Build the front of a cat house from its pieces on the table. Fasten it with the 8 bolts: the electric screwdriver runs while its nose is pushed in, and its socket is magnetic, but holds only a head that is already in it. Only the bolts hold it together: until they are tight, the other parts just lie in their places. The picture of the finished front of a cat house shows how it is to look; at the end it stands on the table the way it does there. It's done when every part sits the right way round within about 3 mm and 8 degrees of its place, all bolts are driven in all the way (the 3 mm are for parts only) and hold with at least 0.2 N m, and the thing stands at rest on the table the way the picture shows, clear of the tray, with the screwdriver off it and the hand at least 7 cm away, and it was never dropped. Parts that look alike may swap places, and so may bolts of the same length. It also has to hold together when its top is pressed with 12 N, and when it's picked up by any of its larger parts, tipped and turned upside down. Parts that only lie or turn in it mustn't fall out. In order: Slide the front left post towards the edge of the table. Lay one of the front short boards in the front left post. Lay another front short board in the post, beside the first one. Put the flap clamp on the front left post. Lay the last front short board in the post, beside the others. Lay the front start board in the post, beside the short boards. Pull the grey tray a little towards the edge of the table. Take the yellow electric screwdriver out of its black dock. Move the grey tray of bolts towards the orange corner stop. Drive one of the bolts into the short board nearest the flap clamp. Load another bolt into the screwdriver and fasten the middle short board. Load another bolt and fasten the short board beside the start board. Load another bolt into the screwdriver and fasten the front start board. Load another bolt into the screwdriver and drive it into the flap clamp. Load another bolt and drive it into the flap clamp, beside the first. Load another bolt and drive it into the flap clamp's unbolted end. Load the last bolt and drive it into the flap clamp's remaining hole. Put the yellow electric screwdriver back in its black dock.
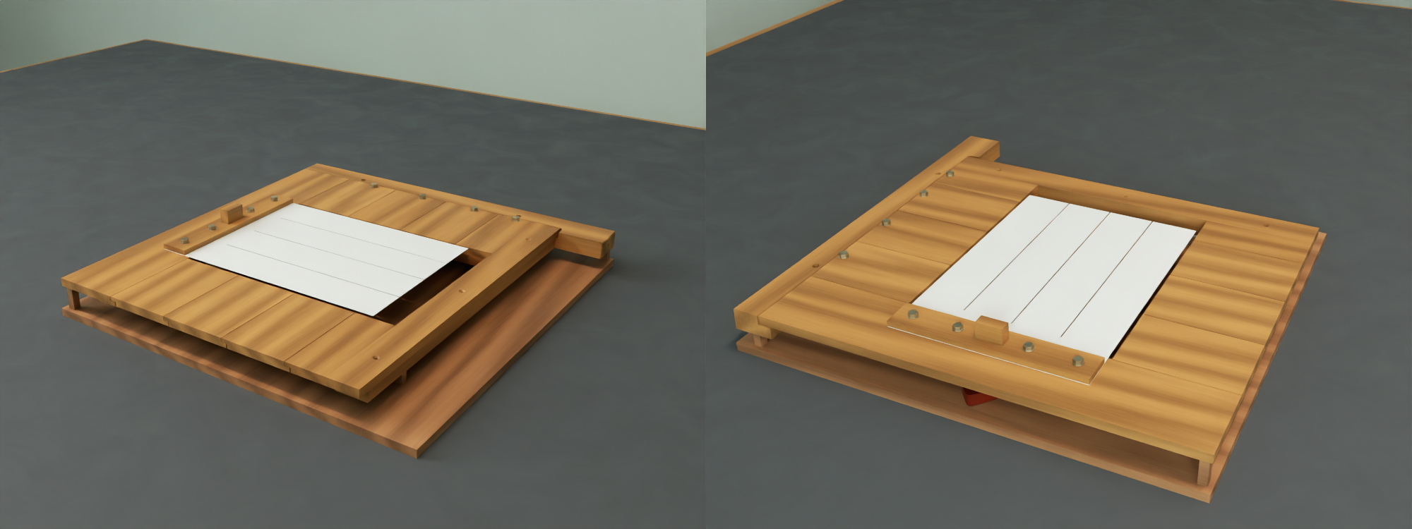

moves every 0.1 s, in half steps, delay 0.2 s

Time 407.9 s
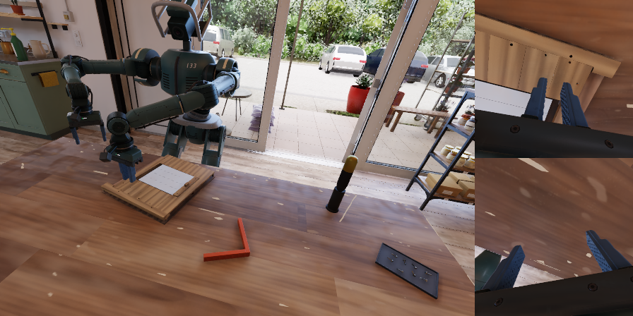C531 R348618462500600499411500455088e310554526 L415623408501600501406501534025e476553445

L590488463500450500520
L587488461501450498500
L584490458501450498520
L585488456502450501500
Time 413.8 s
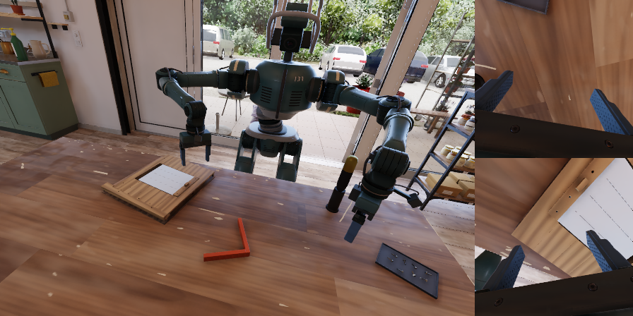C531 R468618434500600499411500454088e426554497 L594613357498600502435501424110e630547419

B500532500
B500531500
B500530501
B500528501
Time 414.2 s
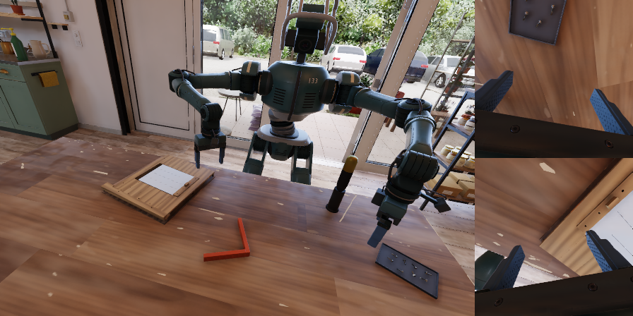C531 R480618431500600499412500453088e440554494 L606613355498600502435501424110e644547416

B500526500
B500524500
B500522500
B500520501
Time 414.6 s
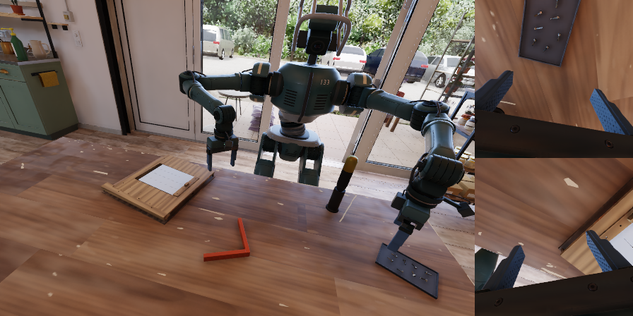C531 R493618428500600499412500453088e452554491 L619613352498600502436501424110e656547413

B500518500
B500516500
B500514500
B499511501
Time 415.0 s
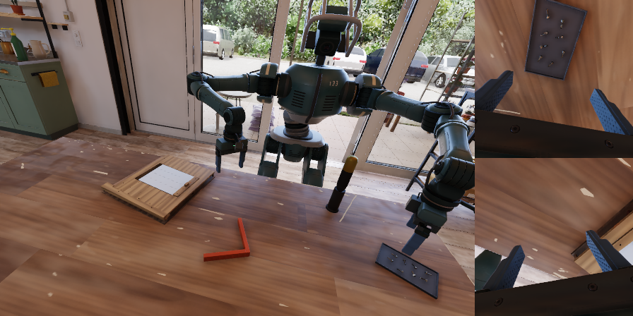C531 R501618426500600499412500453088e460554489 L628613350498600502436501423110e664547411

B499509500
B500507500
B500505500
hold
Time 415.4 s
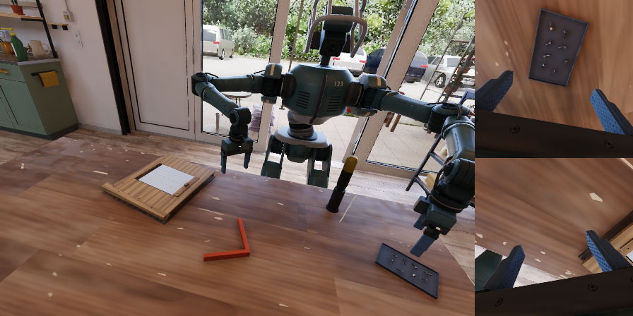C531 R505618426500600499412500453088e465554488 L632613349498600502436501423110e669547411

hold
hold
hold
hold
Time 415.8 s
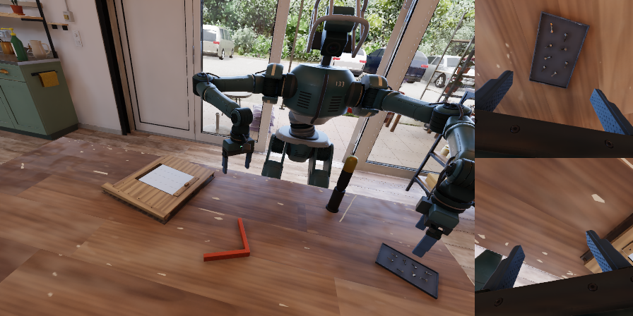C531 R506618425500600499412500453088e467554488 L633613349498600502436501423110e671547410

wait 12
L504514495
L511534490500502500500
L515548487501502498500
L516550485501502498500
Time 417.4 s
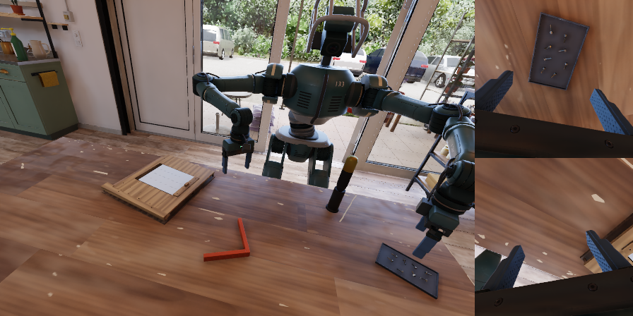C531 R506618425500600499412500453088e467554488 L634614348498600502436501423110e670548410

L510536489
L505516494
hold
L500500500
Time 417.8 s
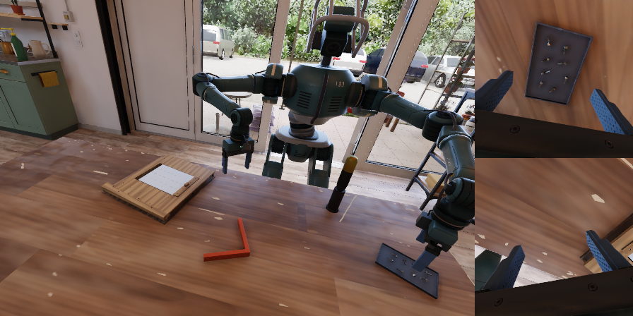C531 R506618425500600499412500453088e467554488 L636623346499600503435502424110e667554410

hold
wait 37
L500506500
L502522501498502499500
L501540503
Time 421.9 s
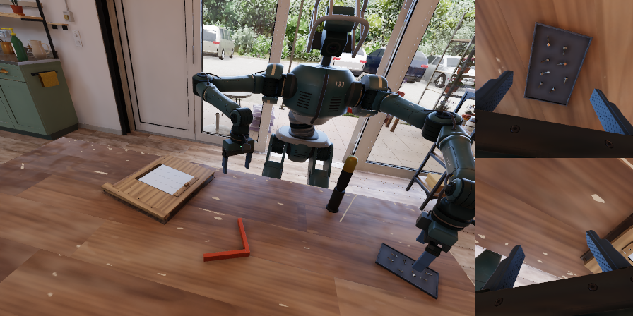C531 R506618425500600499412500453088e467554488 L636623346499600503435502424110e667554410

L499554502500502500500
L497558501500502500500
L498548499
L500536500498502499497
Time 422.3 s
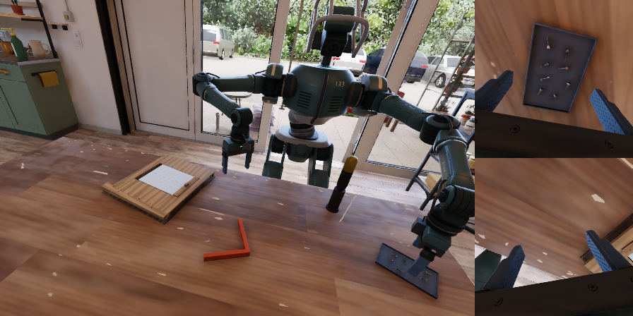C531 R506618425500600499412500453088e467554488 L637630346500600502434501425110e666557410

L499526502
L501520503500500500500
hold
hold
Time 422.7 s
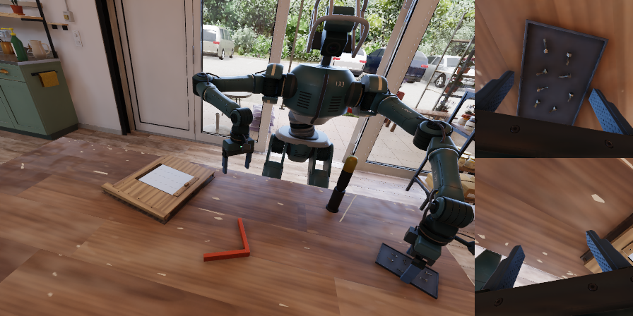C531 R506618425500600499412500453088e467554488 L636639346500600502433501426107e664562410

L498502499500500500481
hold
hold
hold
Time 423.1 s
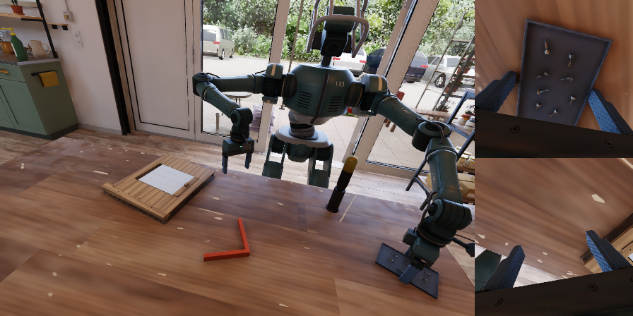C531 R506618425500600499412500453088e467554488 L636640346500600502433501426099e663563410

hold
hold
L502502501500500500490
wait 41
R503500499500500500503 L502500501
R518492495 L501484503
R540482490500500500494 L498462504
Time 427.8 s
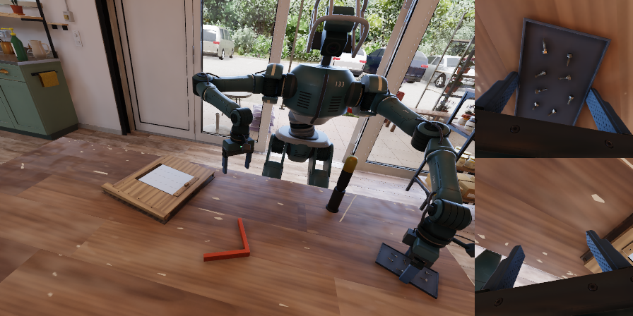C531 R506618425500600499412500453088e467554488 L636640346500600502433502426096e663563410

R566468487 L496436503
R584460486500500500492 L497418501
R592456483 L497424501
R593454482 L500436500
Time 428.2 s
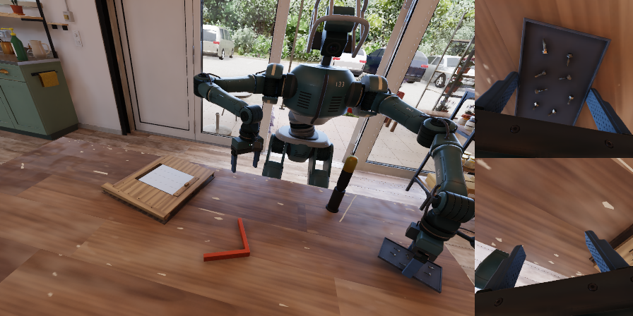C531 R516614423500600499412500453083e469554482 L636632347500600502433502426096e666559410

R593454480e544476426 L498460499
R594456482500500500496 L501480498
R596456483
R599458482
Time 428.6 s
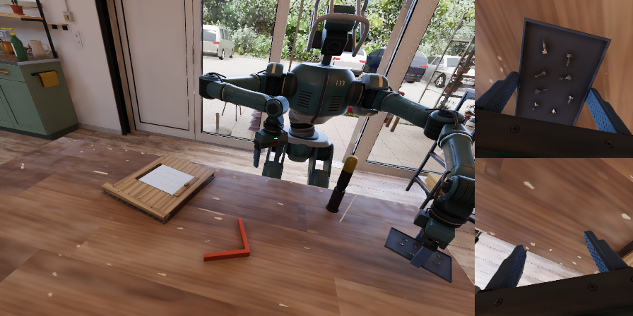C531 R536604419500600500412500453079e476550467 L636622347500600502433502426096e668552410

R598456480499500497500
R593458480499500497496e571474443
R593458482
R596458483
